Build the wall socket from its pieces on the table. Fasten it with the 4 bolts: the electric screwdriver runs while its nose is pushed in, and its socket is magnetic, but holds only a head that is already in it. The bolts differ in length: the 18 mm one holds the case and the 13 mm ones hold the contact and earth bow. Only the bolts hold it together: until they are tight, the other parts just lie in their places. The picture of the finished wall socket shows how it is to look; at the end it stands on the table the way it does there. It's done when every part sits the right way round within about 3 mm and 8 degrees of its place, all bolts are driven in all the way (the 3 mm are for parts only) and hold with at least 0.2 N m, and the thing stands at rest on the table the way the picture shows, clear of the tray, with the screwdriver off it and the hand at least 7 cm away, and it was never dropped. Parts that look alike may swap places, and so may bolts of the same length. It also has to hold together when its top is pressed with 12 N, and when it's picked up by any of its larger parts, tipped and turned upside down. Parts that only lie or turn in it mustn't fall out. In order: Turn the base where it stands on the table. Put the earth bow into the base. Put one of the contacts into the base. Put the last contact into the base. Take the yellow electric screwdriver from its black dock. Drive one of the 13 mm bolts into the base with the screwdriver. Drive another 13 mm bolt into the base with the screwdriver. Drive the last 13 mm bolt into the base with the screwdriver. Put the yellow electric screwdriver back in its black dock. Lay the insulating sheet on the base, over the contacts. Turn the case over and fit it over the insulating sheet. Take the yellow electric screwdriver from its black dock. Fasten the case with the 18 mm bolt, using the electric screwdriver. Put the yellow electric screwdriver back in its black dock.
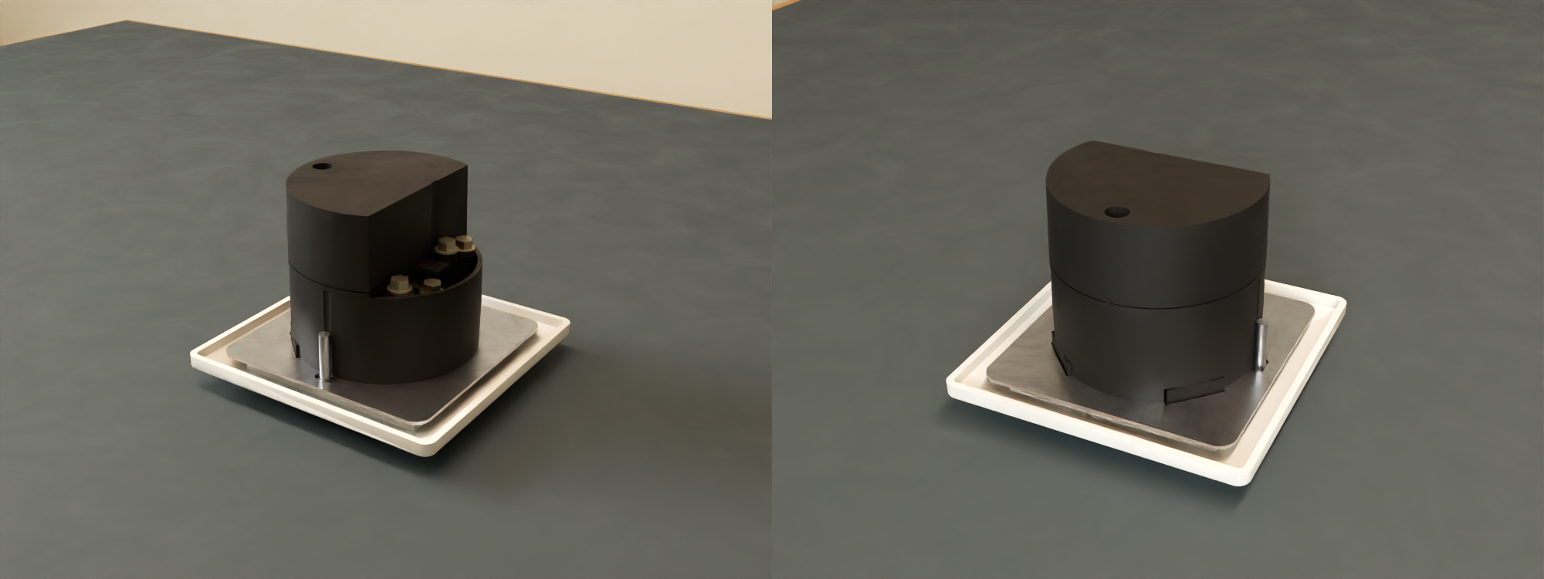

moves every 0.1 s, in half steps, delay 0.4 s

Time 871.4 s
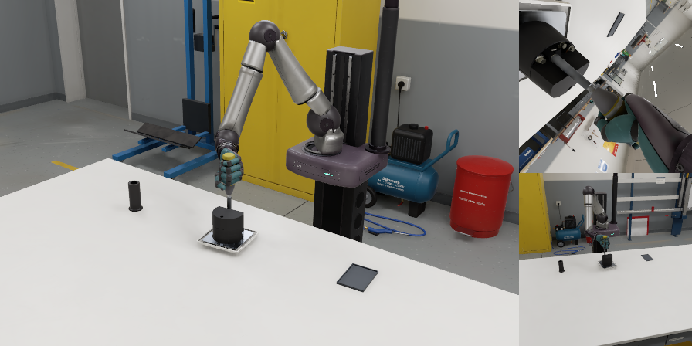C523 R472668636446507416583515447000t536562604i519534573m505535574r491528569l479527568e506579722

hold
hold
Rl498513479e520496430
hold
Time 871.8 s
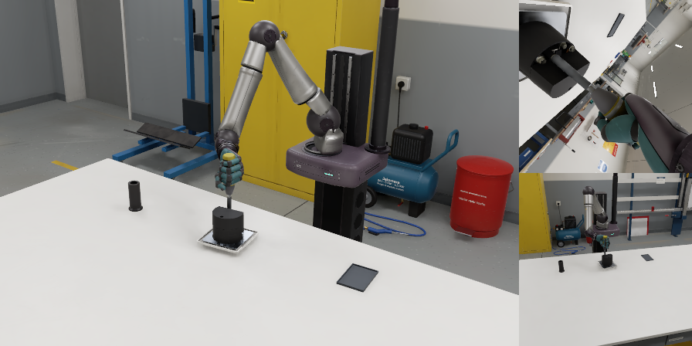C523 R472668636446507416584515447000t536562603i519534573m505535574r491528569l479527568e506579722

hold
R500500503l498513479
R501496501
R501492501i503510481
R503488503t497511494
R503484503
R503478503
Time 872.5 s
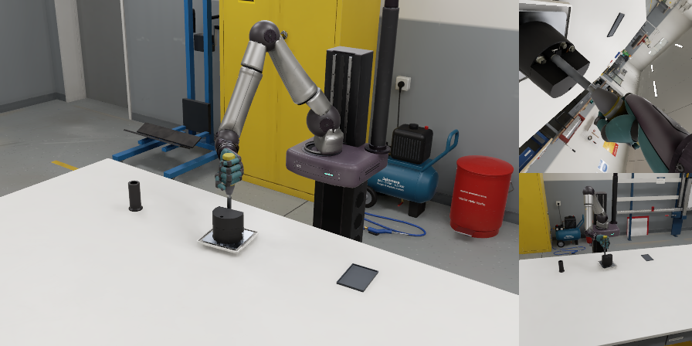C523 R472668636446507416584515447000t536562603i519534573m505535574r491528569l480528568e506579722

R501472501
R501478501i502510481
R501484501
R501490501t498512493
